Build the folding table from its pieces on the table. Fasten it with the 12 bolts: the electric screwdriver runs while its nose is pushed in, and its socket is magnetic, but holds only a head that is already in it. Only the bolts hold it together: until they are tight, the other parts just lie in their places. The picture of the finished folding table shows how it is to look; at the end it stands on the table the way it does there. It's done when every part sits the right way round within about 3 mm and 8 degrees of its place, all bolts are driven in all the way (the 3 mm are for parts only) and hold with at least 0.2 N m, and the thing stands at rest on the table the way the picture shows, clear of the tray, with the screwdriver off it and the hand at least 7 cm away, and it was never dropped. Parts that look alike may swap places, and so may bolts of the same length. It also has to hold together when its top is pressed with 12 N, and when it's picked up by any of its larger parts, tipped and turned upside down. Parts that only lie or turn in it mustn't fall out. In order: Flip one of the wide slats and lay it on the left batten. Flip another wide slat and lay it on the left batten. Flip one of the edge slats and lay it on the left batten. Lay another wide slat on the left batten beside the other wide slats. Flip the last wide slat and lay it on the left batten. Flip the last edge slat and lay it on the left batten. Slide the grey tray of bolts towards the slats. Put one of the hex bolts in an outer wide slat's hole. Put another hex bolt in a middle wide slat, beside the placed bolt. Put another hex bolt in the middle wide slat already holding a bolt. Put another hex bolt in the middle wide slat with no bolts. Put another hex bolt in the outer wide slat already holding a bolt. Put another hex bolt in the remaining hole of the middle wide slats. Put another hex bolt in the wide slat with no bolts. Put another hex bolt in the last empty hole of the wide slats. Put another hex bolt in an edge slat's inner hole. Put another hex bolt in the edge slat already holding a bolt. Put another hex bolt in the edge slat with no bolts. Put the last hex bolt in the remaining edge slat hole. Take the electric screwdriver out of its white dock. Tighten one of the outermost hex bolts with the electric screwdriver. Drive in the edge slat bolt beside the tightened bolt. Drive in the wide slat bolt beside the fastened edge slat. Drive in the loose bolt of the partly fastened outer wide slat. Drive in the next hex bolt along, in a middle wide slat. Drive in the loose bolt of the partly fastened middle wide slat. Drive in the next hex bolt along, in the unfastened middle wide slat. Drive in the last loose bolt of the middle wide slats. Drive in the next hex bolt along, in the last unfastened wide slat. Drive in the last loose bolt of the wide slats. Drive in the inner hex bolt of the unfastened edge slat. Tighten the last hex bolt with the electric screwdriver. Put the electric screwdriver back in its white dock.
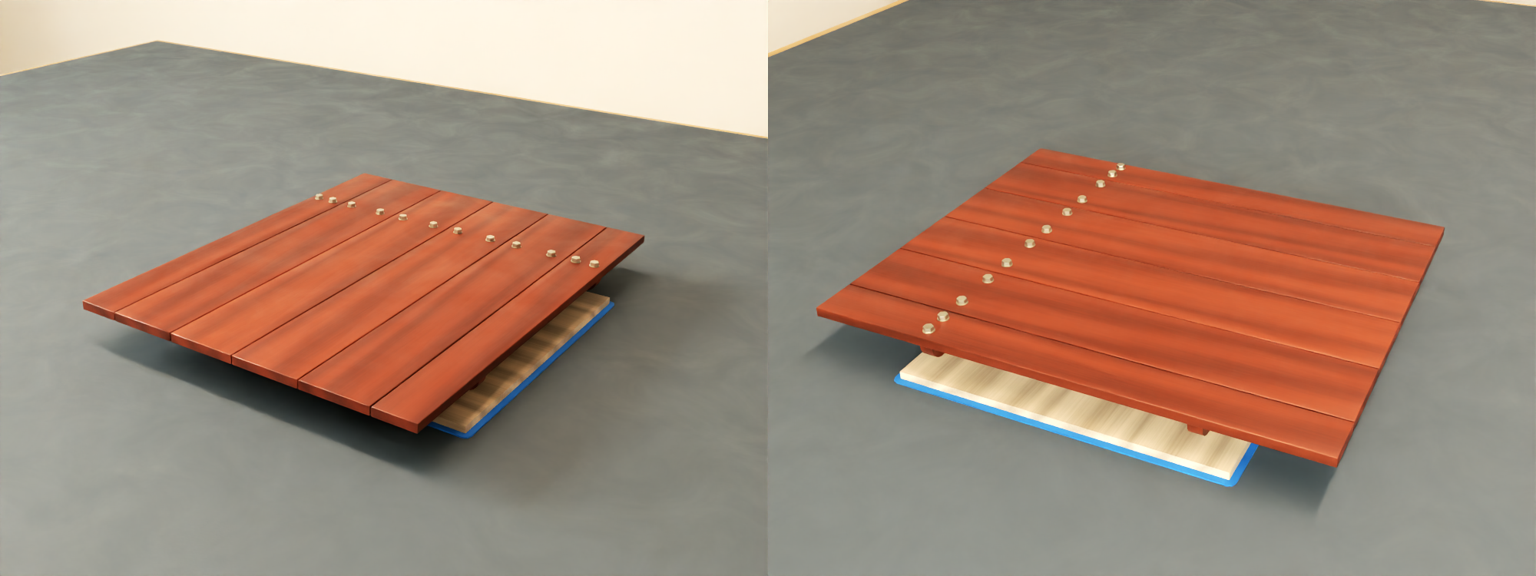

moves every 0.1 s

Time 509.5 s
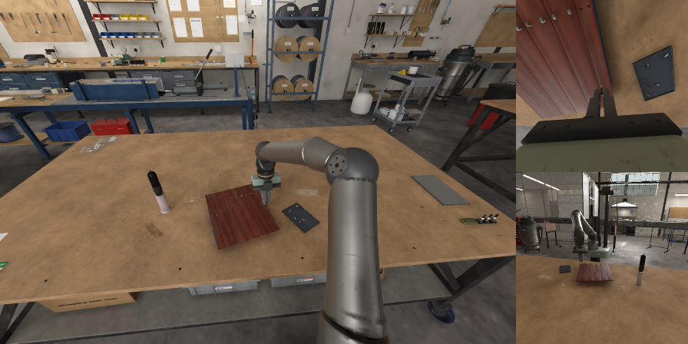C536 R508646399504599484598499518006e547562334

R477500511487462494500e465536528
R477499511488463491500
R475499512489464489500
R474499513489465486500
R474499513490466484500
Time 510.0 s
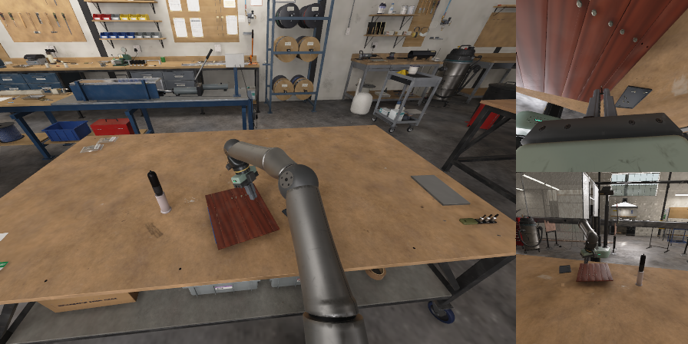C536 R491646406539589475557498582006e522581346

R472499512493467483500
R471498511496466482500
R471498511497466481500
R471498511500466481500
R471499511503466481500e475497487
